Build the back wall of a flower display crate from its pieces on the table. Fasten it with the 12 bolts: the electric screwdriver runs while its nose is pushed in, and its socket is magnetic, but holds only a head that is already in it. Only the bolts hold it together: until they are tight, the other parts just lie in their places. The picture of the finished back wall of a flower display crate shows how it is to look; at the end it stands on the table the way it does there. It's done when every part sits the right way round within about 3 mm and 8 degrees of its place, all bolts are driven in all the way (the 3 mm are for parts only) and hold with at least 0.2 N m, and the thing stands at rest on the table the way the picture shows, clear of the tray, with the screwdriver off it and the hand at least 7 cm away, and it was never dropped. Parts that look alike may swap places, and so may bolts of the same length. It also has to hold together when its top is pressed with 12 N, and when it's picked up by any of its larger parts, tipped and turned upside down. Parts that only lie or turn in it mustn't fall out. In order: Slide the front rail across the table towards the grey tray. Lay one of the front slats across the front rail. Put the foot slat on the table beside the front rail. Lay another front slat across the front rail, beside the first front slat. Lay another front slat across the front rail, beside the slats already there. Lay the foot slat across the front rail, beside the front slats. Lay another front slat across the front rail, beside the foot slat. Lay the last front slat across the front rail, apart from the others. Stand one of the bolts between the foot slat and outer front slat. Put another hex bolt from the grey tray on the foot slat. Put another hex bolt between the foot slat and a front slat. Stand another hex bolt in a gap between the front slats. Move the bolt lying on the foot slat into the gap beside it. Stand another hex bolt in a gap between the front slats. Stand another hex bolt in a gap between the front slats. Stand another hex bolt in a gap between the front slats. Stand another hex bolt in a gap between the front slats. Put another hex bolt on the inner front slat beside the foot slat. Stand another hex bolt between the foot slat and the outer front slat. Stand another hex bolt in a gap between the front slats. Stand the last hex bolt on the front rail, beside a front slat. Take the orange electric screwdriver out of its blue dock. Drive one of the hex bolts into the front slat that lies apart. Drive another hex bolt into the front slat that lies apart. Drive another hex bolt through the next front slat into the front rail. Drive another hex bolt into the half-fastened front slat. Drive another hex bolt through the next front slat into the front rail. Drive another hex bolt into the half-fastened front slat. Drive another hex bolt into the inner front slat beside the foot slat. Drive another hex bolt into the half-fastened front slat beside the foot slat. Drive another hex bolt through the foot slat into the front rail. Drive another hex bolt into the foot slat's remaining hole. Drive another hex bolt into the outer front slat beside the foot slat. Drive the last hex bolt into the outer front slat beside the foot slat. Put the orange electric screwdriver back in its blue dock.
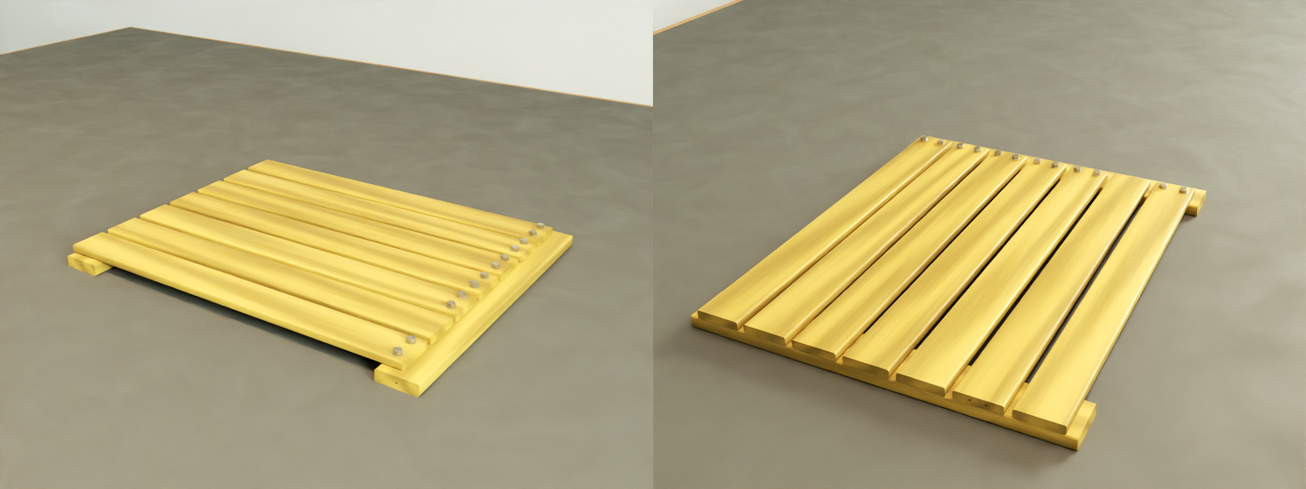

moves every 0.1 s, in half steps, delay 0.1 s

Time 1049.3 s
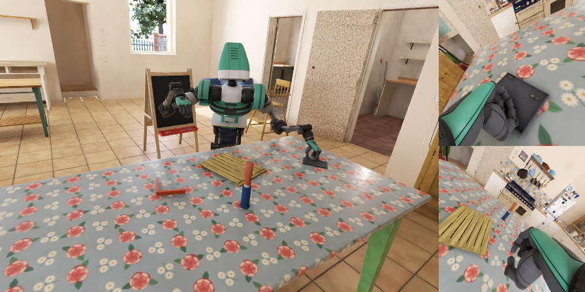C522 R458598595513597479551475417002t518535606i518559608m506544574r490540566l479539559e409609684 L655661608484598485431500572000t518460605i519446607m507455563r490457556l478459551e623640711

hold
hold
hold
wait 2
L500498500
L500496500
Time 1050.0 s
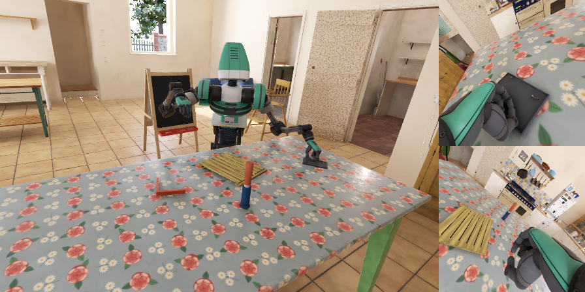C522 R458598595513597479551475417002t518535606i518559608m506544574r490540566l479539559e409609684 L655661608484598485431500572000t518460605i519446607m507455563r490457556l478459551e622641710

L500488500
L498480498
L491474496
L484470493
L476470491
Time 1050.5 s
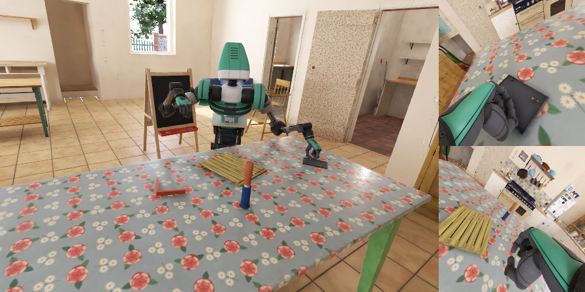C522 R458598595513597479551475417002t518535606i518559608m506544574r490540566l479539559e409609684 L654657607484598485431500572000t518460605i519446607m507455563r490457556l478459551e623640709

L467472491t501496498
L460476486500502502500
L456480483500504502500
L451486482500508502500
L449490480500512502500
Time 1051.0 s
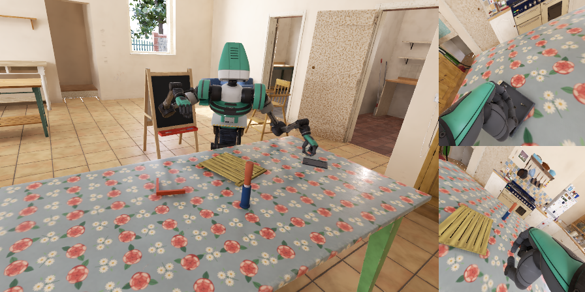C522 R458598595513597479551475417002t518535606i518559608m506544574r490540566l479539559e409609684 L645651604484597485432500573000t518460605i519446607m507455563r490457556l478459551e623640705

L446494479500518502500
L446500477501522504500
L446502475499524504500
L446502475499524504500
L444500475499524504500
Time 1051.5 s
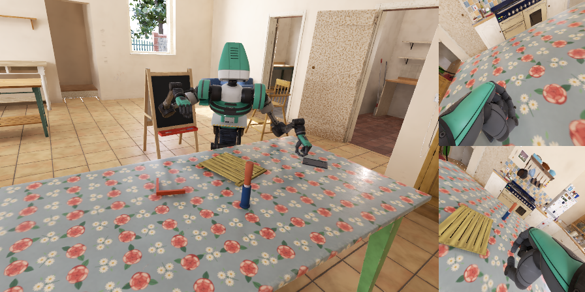C522 R458598595513597479551475417002t518535606i518559608m506544574r490540566l479539559e409609684 L631650598479597488445498584000t518460605i519446607m507455563r490457556l478459551e623640701

L446500475499524504500
L445500473499524504500
L445502473499524504500
L444502475499524504500
L444502475501524504500
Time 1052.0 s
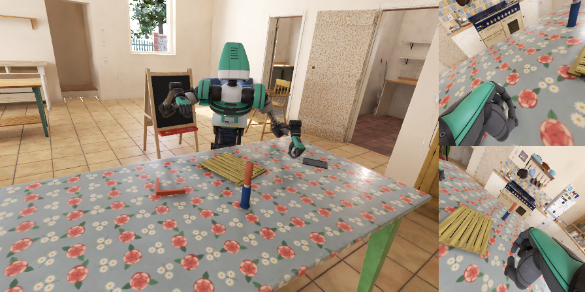C522 R458598595513597479551475417002t518535606i518559608m506544574r490540566l479539559e409609684 L616650591474596493465497594000t518460605i519446607m507455563r490457556l478459551e622639694

L442500477501524504500
L443502479499524504500
L443502479499524504500
L444502477499524504500
L444500475499524504500
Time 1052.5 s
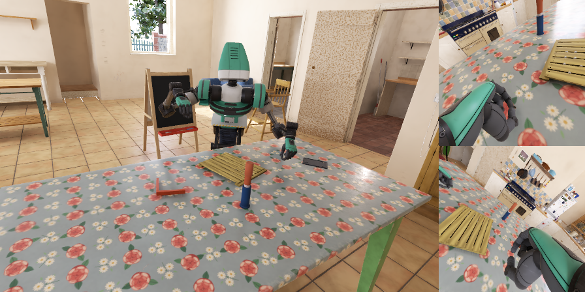C522 R458598595513597479551475417002t518535606i518559608m506544574r490540566l479539559e409609684 L600651585470595500487496599000t518460605i519446607m507455563r490457556l478459551e619639686

L443500473499524504500
L443500473499524504500
L444500475499524504500
L444500475499524504500
L444502475498522502500
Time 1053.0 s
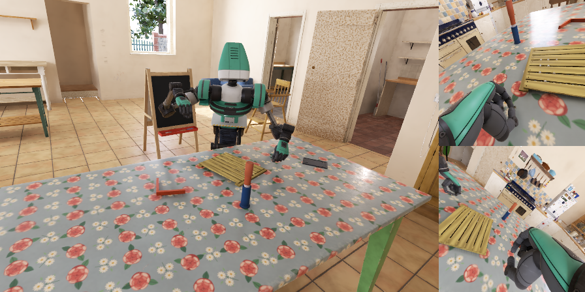C522 R458598595513597479551475417002t518535606i518559608m506544574r490540566l479539559e409609684 L584651578467594507510496599000t518460605i519446607m507455563r490457556l478459551e615637676

L442502475501522504500
L442500475501524504500i500504498
L444500475499524504500
L444502475499524504500
L442502475499524504500
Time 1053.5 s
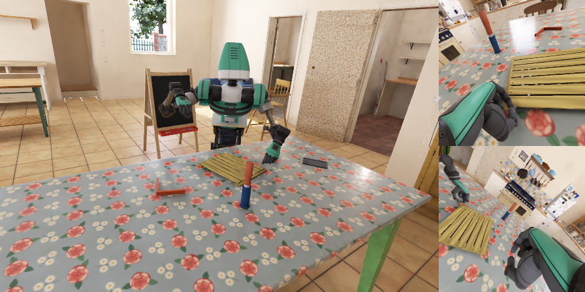C522 R458598595513597479550475417002t518535606i518559608m506544574r490540566l479539559e409609684 L569652572467593515532496595000t518460605i519447607m507455563r490457556l478459551e607634665

L441502474498522502500
L442502475498522502500
L442502475499524504500
L444502475499524504500
L446502477499522504500
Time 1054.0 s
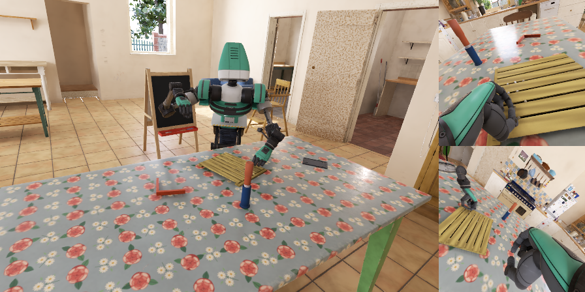C522 R458598595513597479550475417002t518535606i518559608m506544574r490540566l479539559e409609684 L553653565468592522553498585000t518460605i519447607m507455563r490457556l478459551e597627654

L451500480498520502500
L458500484498516502500
L471500488498512502500
L482500492
L491498496500504500500
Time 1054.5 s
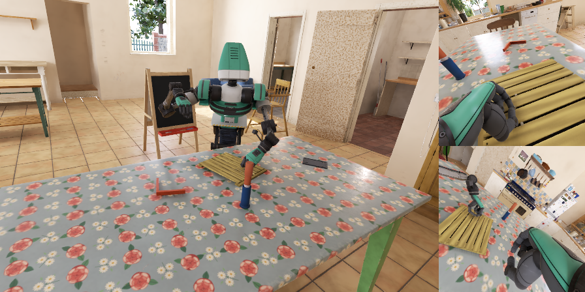C522 R458598595513597479550475417002t518535606i518559608m506544574r490540566l479539559e409609684 L541653560470591527567500575000t518460605i519447607m507455563r490457556l478459551e588618645

hold
hold
hold
hold
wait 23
Lt501496499
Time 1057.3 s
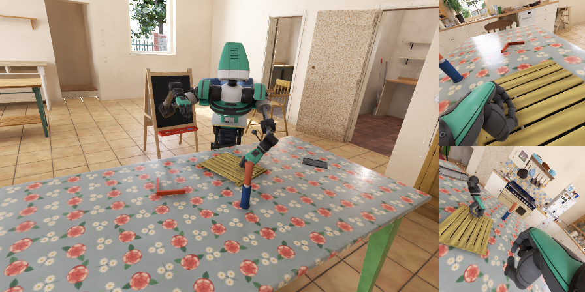C522 R458598595513597479551475417002t518535606i518559608m506544574r490540566l479539559e409609684 L540653560470591528568500573000t518460605i519447607m507455563r490457556l478459551e586617644

hold
hold
Lt501496498i501505497
hold
hold
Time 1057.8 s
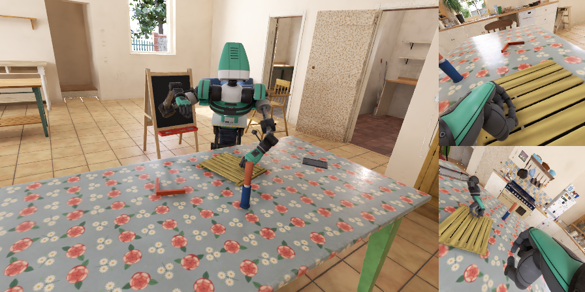C522 R458598595513597479551475417002t518535606i518559608m506544574r490540566l479539559e409609684 L540653560470591528568500573000t519459605i519446607m507455563r490457556l478459551e586617644

hold
L496500503
L493504508
L488508511
L486512513500498500500
L488512511
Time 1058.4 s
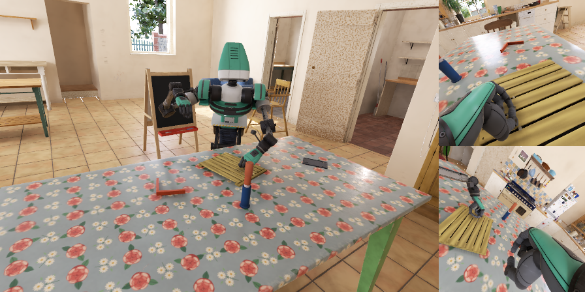C522 R458598595513597479551475417002t518535606i518559608m506544574r490540566l479539559e409609684 L539654561470591528568500573000t519459605i519447607m507455563r490457556l478459551e586618645

L491512508
L495510503498500500500
L498508502i501504497
Lt500499499i500502499
L502500500t500501500i500499500
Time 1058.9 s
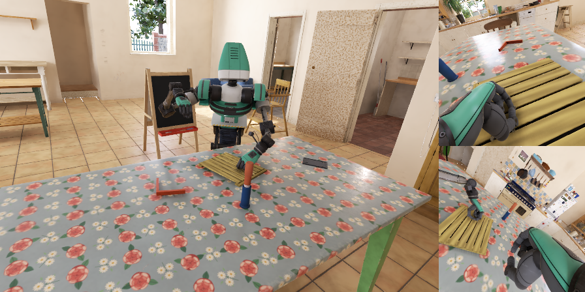C522 R458598595513597479551475417002t518535606i518559608m506544574r490540566l479539559e409609684 L537657563470592527567500574000t519459605i519446607m507455563r490457556l478459551e586621647

hold
Lt500502500i500498500
Lt500503500i500497500m500500502r500501502l500501502
Lt499503501i499497501m500500506r500502506l501502505
Lr500503507l501502505
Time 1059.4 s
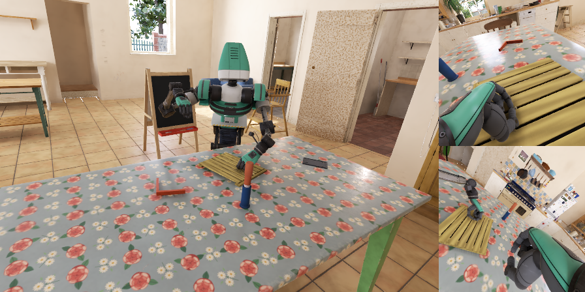C522 R458598595513597479551475417002t518535606i518559608m506544574r490540566l479539559e409609684 L537657562470591527567500574000t519461606i519445607m507455563r490457556l478459551e586621647

Lt499502501i499498501m500500506r500502506l501501505
Lt500503500i500497500m500500505r500500504l500500504
Lt500503500m500501505l500500503
hold
hold
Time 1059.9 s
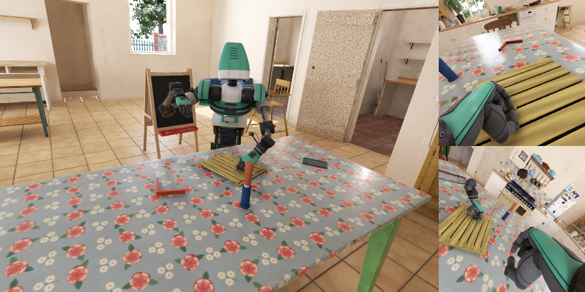C522 R458598595513597479551475417002t518535606i518559608m506544574r490540566l479539559e409609684 L537657562470591527567500574001t518465606i518441608m507456572r490460565l479461558e586621647

hold
hold
hold
hold
hold
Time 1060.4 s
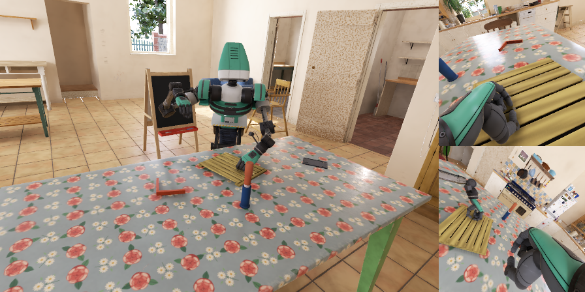C522 R458598595513597479551475417002t518535606i518559608m506544574r490540566l479539559e409609684 L537657562470591527567500574002t518466606i518440608m507457574r490459565l479461559e586621647

hold
hold
hold
Lr500500501
hold
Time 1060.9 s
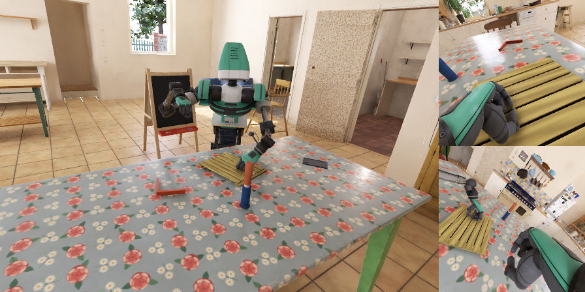C522 R458598595513597479551475417002t518535606i518559608m506544574r490540566l479539559e409609684 L537657562470591527567500574003t518466606i518440608m507457574r490459565l479461559e586621647

hold
hold
hold
hold
hold
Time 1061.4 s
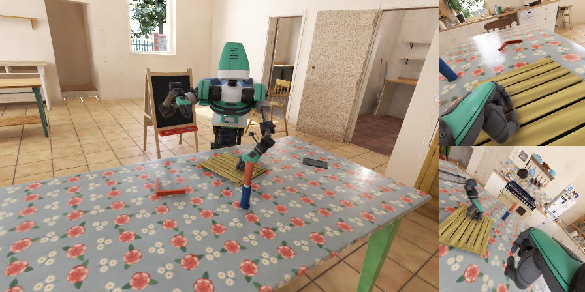C522 R458598595513597479551475417002t518535606i518559608m506544574r490540566l479539559e409609684 L537657562470591527567500574003t518466606i518440608m507457574r490459566l479461559e586621647

hold
hold
hold
hold
hold
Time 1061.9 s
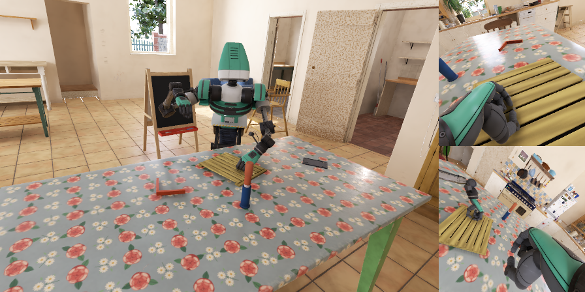C522 R458598595513597479551475417002t518535606i518559608m506544574r490540566l479539559e409609684 L537657562470591527567500574003t518466606i518440608m507457574r490460566l479461559e586621647

hold
hold
hold
hold
hold
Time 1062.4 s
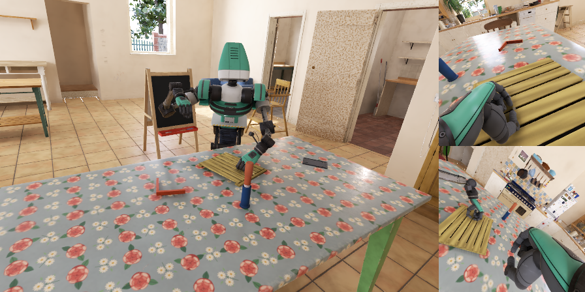C522 R458598595513597479551475417002t518535606i518559608m506544574r490540566l479539559e409609684 L537657562470591527567500574003t518466606i518440608m507457574r490460566l479461559e586621647

hold
hold
hold
hold
hold
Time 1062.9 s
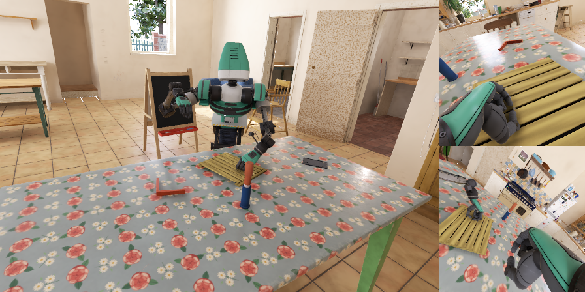C522 R458598595513597479551475417002t518535606i518559608m506544574r490540566l479539559e409609684 L537657562470591527567500574003t518466606i518440608m507457574r490460566l479461559e586621647

hold
hold
hold
hold
hold
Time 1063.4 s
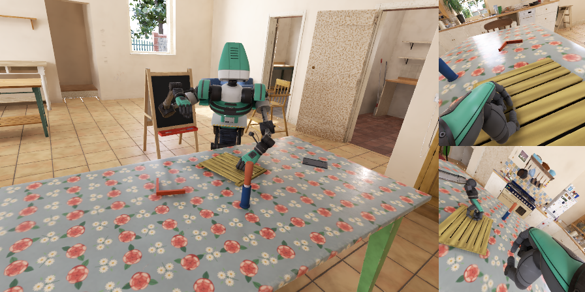C522 R458598595513597479551475417002t518535606i518559608m506544574r490540566l479539559e409609684 L537657562470591527567500574003t518466606i519440608m507457574r491460566l478461559e586621647

hold
hold
hold
hold
hold
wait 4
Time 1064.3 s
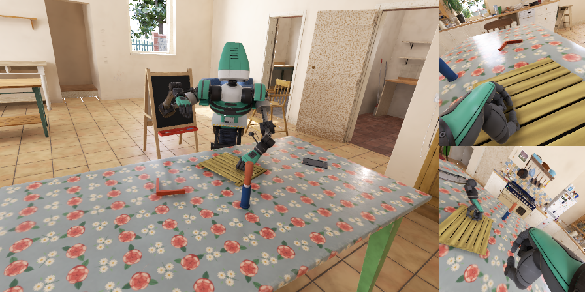C522 R458598595513597479551475417002t518535606i518559608m506544574r490540566l479539559e409609684 L537657562470591527567500574003t518466606i519440608m507457574r491460566l478461559e586621647

hold
hold
hold
hold
hold
hold
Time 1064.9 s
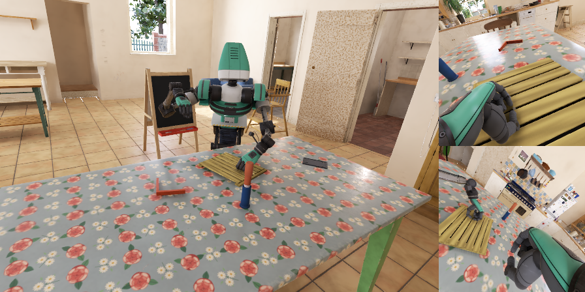C522 R458598595513597479551475417002t518535606i518559608m506544574r490540566l479539559e409609684 L537657562470591527567500574003t518466606i519440608m507457574r491460566l478461559e586621647

hold
hold
hold
hold
hold
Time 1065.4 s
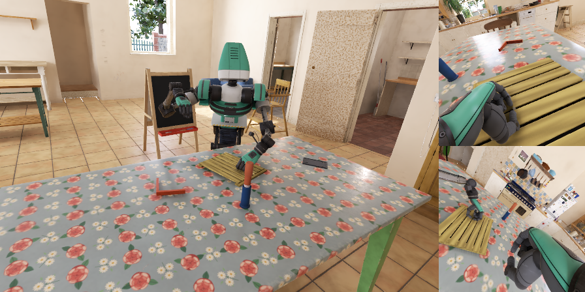C522 R458598595513597479551475417002t518535606i518559608m506544574r490540566l479539559e409609684 L537657562470591527567500574003t518466606i519440608m507457574r491460566l478461559e586621647

hold
hold
hold
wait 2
L500496500
L500488502
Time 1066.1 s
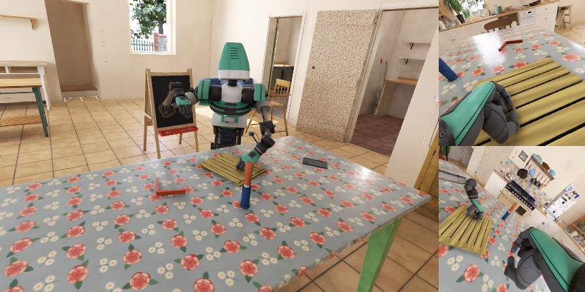C522 R458598595513597479551475417002t518535606i518559608m506544574r490540566l479539559e409609684 L537657562470591527567500574003t518466606i519440608m507457574r491460566l478461559e586621647

L502478502
L511472504500498498500t500499500i500501500
L528472508t500497499i500503499m500500499r500500498l500500499
L546478517499496496500t500494497i500505497m500500497r500500497l501500497
L567484525496492493500t500494497i501505497
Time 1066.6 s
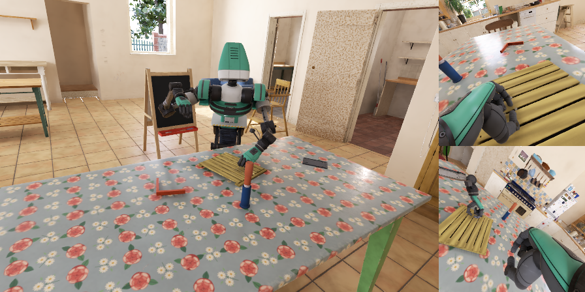C522 R457598595513597479550475417002t518535606i518559608m506544574r490540566l479539559e409609684 L540652563471592526567500575001t518465606i518441608m507457574r491459566l479461559e589622648

L582492530496490491500t500502501i500498501m499500502r500500502l500500502
L592498530496488491500m499500502r499500502l500500502
L596502531496488493500m500500502
L601504534494490491500l500500501
L601504534496490491500
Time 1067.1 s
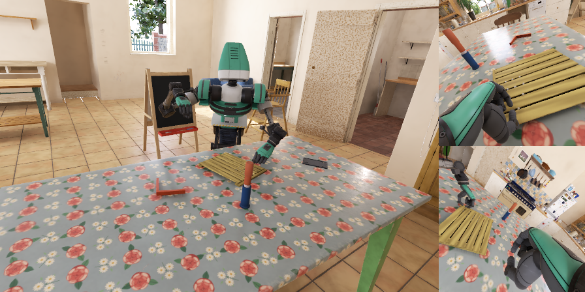C522 R458598595513597479551475417002t518535606i518559608m506544574r490540566l479539559e409609684 L562650570475595520559499581001t518465606i519441607m506457574r490460566l479461559e603629658

L598500530496488491500
L596500529496488491500
L596502531496490491500
L599502532496490491500
L599502532496488491500
